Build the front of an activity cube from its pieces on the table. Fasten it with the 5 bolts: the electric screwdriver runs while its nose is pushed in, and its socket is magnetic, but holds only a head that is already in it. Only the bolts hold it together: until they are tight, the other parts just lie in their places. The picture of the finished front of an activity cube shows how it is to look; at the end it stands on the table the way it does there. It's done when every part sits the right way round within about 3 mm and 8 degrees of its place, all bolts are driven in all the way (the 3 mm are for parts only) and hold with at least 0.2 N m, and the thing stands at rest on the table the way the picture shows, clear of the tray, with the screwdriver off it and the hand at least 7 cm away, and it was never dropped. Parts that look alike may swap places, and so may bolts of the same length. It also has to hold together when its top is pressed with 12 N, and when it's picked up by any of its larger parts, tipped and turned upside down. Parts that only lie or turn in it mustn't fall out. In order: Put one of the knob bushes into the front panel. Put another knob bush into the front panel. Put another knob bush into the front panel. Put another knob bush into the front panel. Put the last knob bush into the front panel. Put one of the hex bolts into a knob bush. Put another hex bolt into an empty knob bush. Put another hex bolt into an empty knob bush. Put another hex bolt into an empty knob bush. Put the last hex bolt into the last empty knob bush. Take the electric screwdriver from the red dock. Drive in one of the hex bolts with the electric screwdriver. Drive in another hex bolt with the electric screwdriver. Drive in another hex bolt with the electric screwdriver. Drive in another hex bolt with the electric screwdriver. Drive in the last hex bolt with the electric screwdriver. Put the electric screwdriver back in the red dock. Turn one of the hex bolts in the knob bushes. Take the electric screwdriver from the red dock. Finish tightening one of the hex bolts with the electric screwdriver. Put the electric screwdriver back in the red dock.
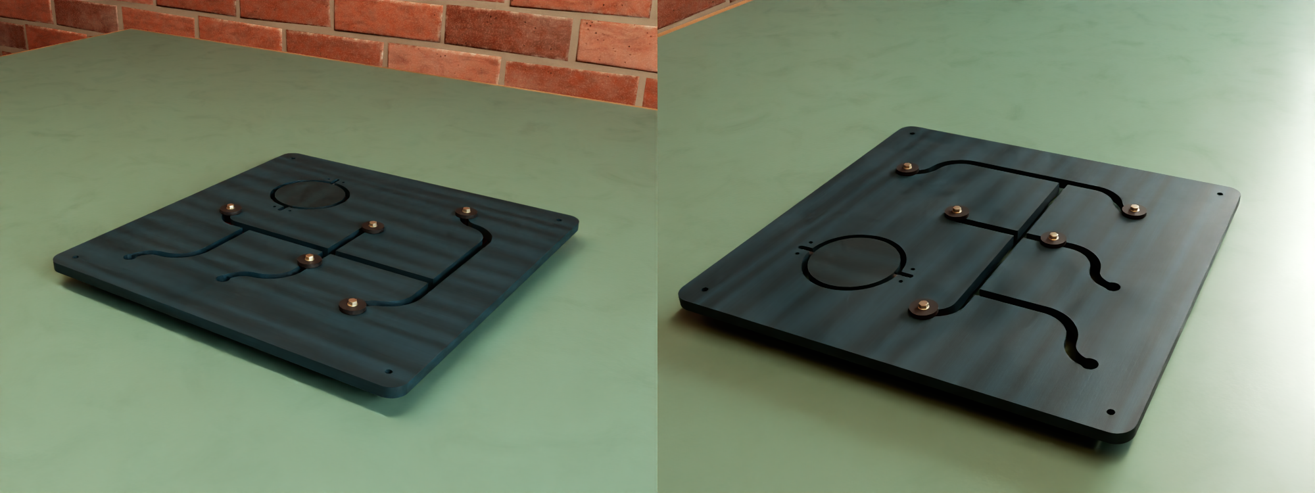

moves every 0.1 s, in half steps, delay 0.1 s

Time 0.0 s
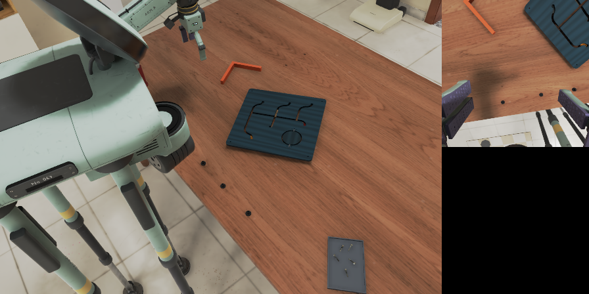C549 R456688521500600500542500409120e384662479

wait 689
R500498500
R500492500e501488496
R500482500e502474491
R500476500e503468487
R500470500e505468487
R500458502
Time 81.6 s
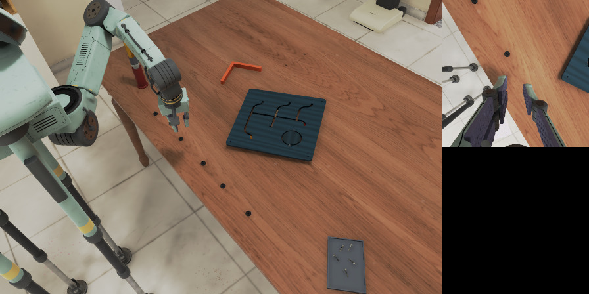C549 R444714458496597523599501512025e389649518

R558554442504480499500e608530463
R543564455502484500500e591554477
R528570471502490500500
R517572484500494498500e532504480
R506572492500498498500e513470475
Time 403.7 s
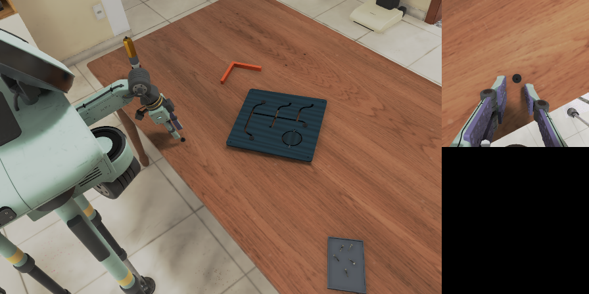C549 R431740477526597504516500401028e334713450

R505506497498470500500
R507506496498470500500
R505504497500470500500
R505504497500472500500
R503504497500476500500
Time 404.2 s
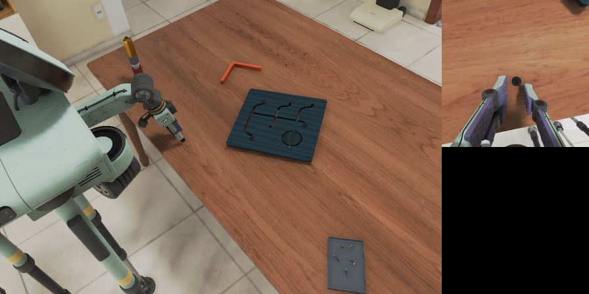C549 R432741476523597511543500410025e335713451

R503504497500486500500
R502502500500494500500
R500500500
hold
hold
hold
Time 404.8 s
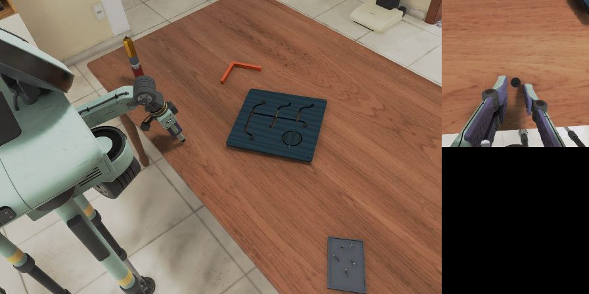C549 R433742476522597513553500415025e336713452

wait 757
R500500500500500500490
R500504500500498500500
R500510498502492500500
R502516498502490500500
R502518500500490500500
R500518500500494500500
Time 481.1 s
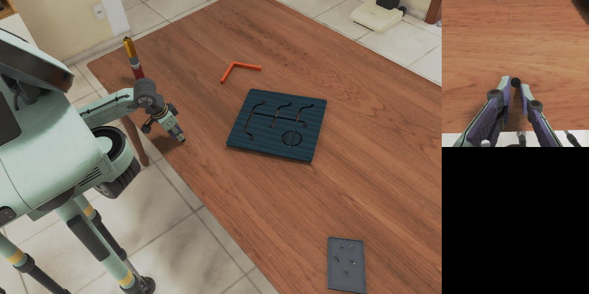C549 R433744475521597515558500418015e336714451

R500518500
R500512498
R500506500500500500485
hold
hold
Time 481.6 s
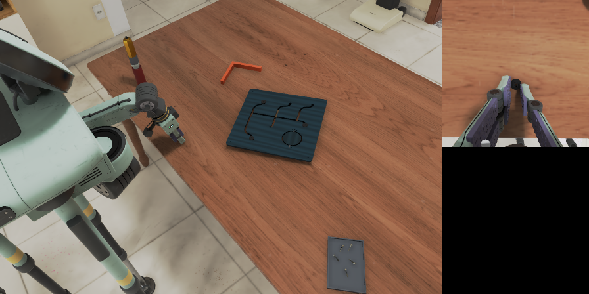C549 R433747475521596516559501419014e335716450

hold
hold
hold
hold
hold
hold
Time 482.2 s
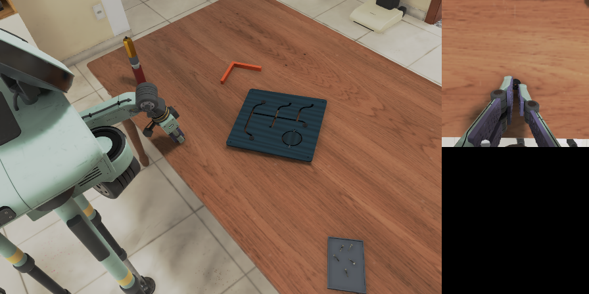C549 R433747476521597516559501419007e335716451

hold
hold
hold
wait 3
Re539594493
hold
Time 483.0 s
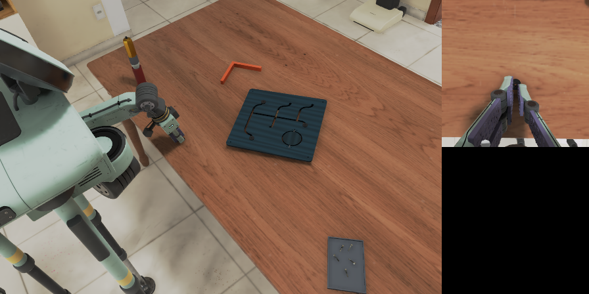C549 R433747476520597516559501419007e335716451

hold
hold
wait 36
R500500500
R500494498e495488503
R500486500500500502500e492468512
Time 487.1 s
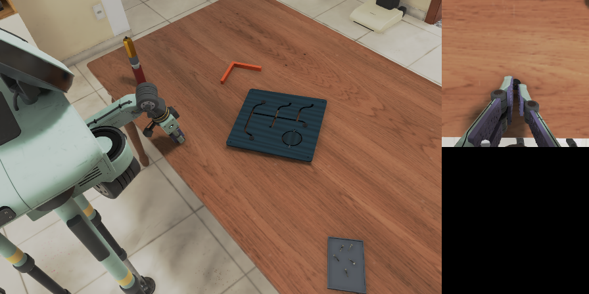C549 R433747475521597516559500419007e340727450

R505478503498506509500e500434537
R510476508496516519500e512400561
R517482511497526531500e531360583
R521488512499532539500e556334586
R523490511502536545500e581326578
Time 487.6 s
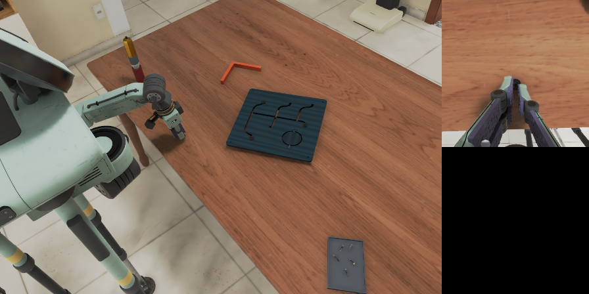C549 R435743477508599513550507414007e343706462

R525492511504538546500e601352567
R523496511508536543500e610382551
R523498511512536544500e618406539
R523496509516536544500
R522498507518536543500
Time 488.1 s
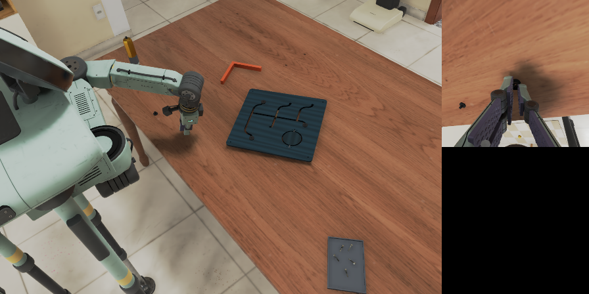C549 R442741480469592524507527404007e376667480

R520500506521536540500
R520502506525538539500e614474515
R519502504529538537500
R519502504531536536500e613480499
R519504502532536532500e618470485
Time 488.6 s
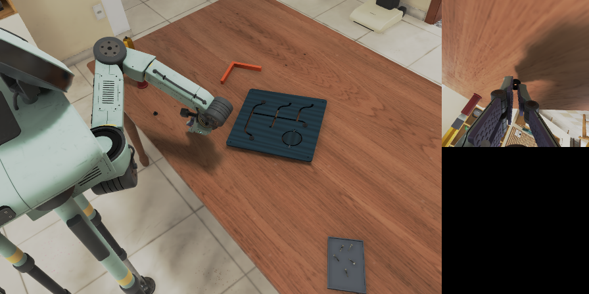C549 R446741481453571552468541415007e400662484

R517506502531534528500
R511512502525526519500e580506490
R506520501515516513500
R502514500508508506500
R500504500
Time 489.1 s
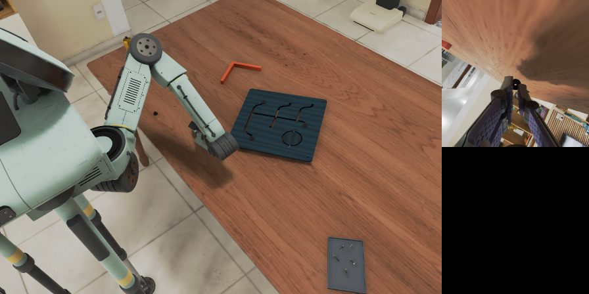C549 R450744482457544579438549439007e424660481

hold
R500500500
hold
hold
R500502500
R500506500
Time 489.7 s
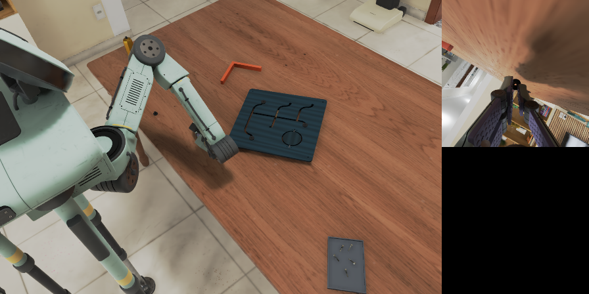C549 R450745482457543579437549440007e425661481

R500508500
R500506500
R500504500
R500504500
R500506500
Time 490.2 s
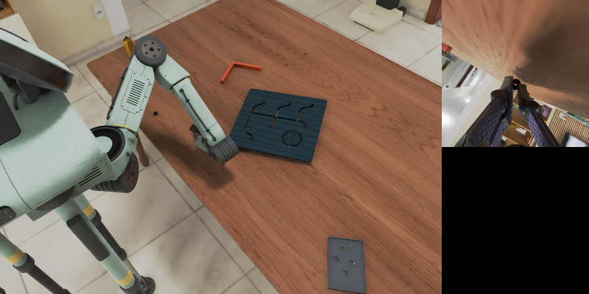C549 R450746482457543579437549440007e425662482

R502506500
R502504500
R500504500
R498506500
R500500500
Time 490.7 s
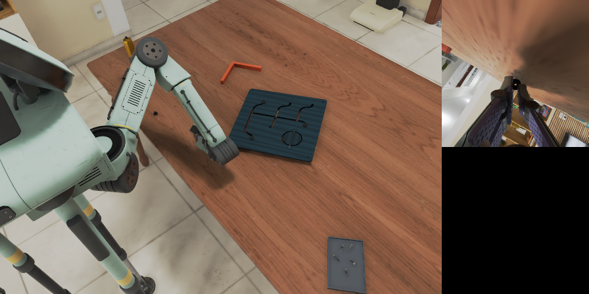C549 R450747482457543580437549440007e426663482

hold
hold
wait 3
R500500498
R503504495
R506506490500500500515
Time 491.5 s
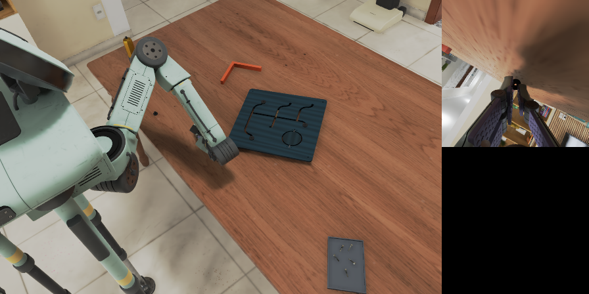C549 R450747482457543579437549440007e426663482

R511506485500500500509e521502495
R512502483
R516502480e527496492
R518502480
R516496482e523492491
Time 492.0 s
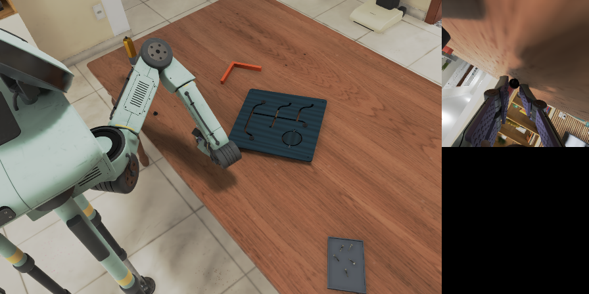C549 R452747479457542580437549440021e431664481

R512494483
R509490488500500498507e510488491
R505492493
R502494498
hold
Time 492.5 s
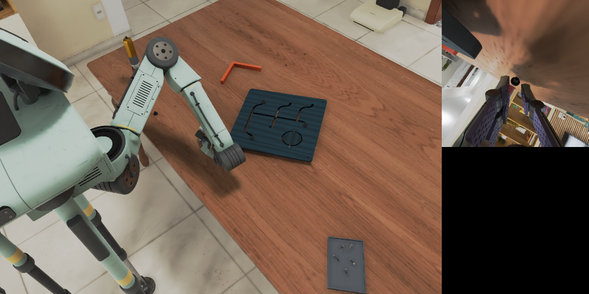C549 R455745475458543580437549440025e435662478

hold
hold
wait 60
R500492502493502497500
R499482504482508492500
R495476507466514485500
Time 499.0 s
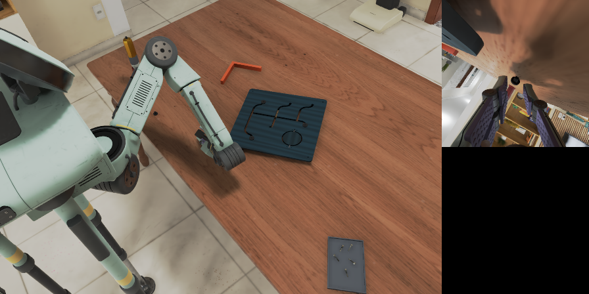C549 R455745475458545579437548439024e433661479

R492482510452518480500
R489486515446522478500e317442488
R489488515450524477500
R494492510468518485500
R499496504486508493500
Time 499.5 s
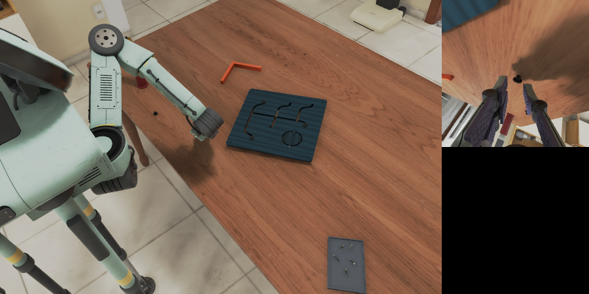C549 R453740478483580557433533434024e390647476

hold
hold
hold
hold
hold
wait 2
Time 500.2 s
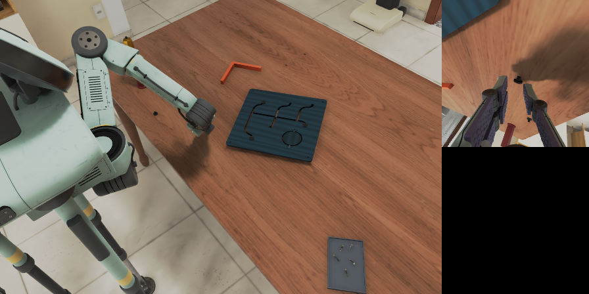C549 R453740478485582555432532434024e389647476

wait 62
R500502500496502499500
R498502502485506497500e452530505
R495500507470512493500e407568507
R493494514456518487500e370596497
R490490519448524479500
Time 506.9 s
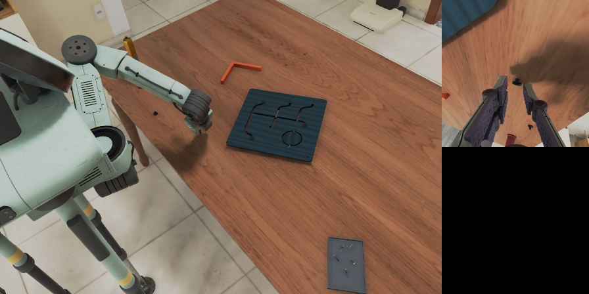C549 R453740479491590542429524434024e379654477

R489490517447528473500
R489490515447530467500
R491492514451532464500
R489496515452530462500
R491498512452528460500e464602477
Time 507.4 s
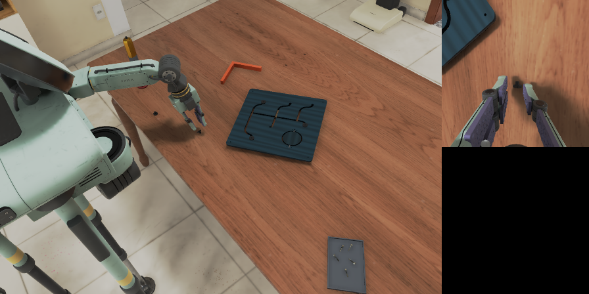C549 R450737483522597494417516446024e349679469

R491502512454528459500
R491502512454526459500
R492508510454526461500
R492514510455524463500e526582504
R494526508462520470500e527554508
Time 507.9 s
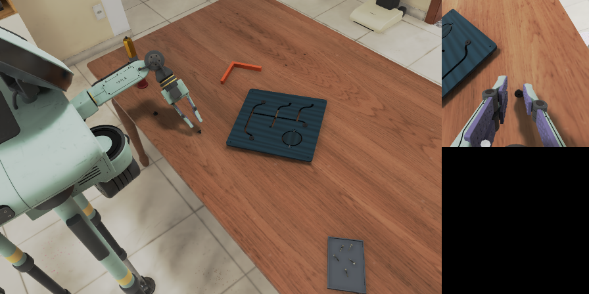C549 R447738486548570447413527458024e346706465

R497536507475512481500
R501534504488506491500
R500522500
R500506500
hold
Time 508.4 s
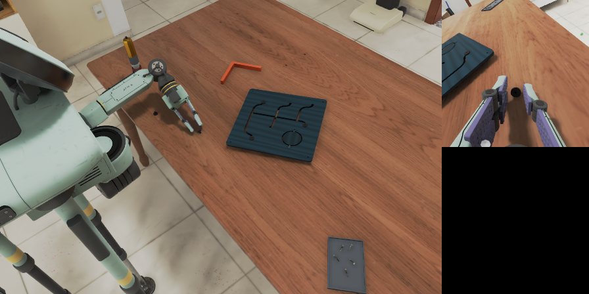C549 R447745487551554433414531460024e351718466

hold
hold
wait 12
R500502498
R505506495
R508510490498502500500
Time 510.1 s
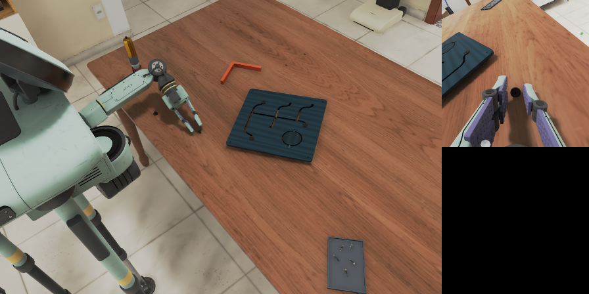C549 R447745487551554433414531460024e351718465

R508512490
R505512493
R503508497
R502502500500500500476
hold
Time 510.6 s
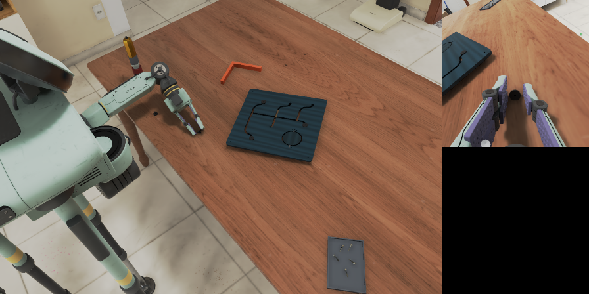C549 R448747486550554432413530460024e352719465

hold
hold
R498504498
hold
hold
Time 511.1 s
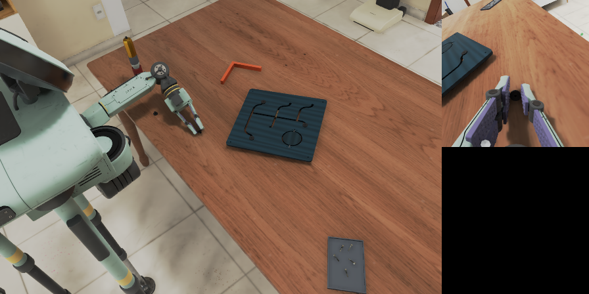C549 R449747486551554432414531460017e352720465

hold
hold
R498504498500500502500
hold
Re570646466
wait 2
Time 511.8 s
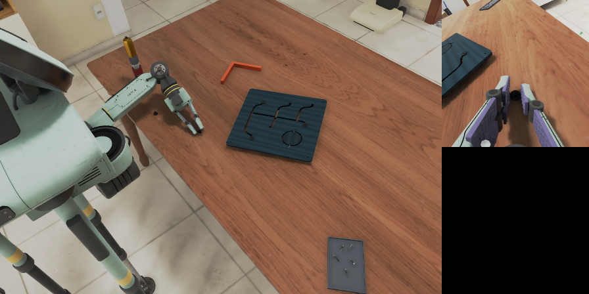C549 R449747485550554433414531461017e359736462

hold
hold
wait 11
R498502500
R498494500e493486506
R498484500e486472511
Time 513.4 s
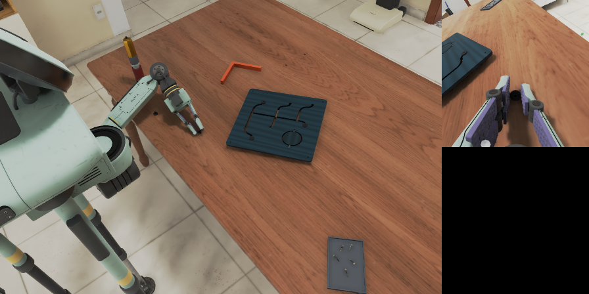C549 R448747485551554432414531460017e360738461

R502468500e481456517
R516454496505504503500e487434532
R540442495514512509500e512416553
R568444493524520515500
R591462494531526520500
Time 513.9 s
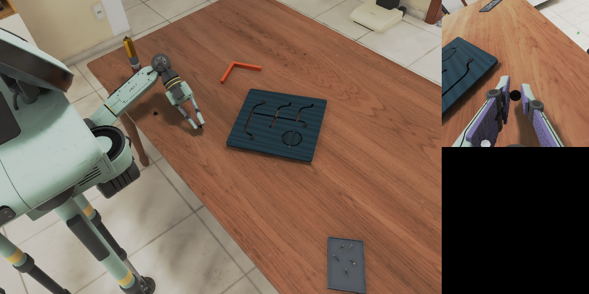C549 R454736485543561434410529468017e362719472

R601484493535530519500e601420573
R607494492541532517500
R606498490542532515500
R606500488544532513500e621430534
R608504486545532510500
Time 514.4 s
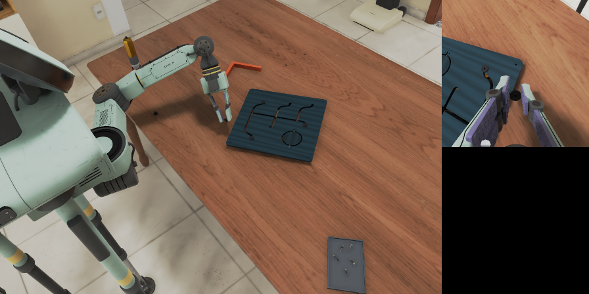C549 R478732483516584448402519500017e386703486

R608504486547530508500
R606508486545530506500e619446500
R598516488542530503500
R582526490537526500500
R552538492526516498500
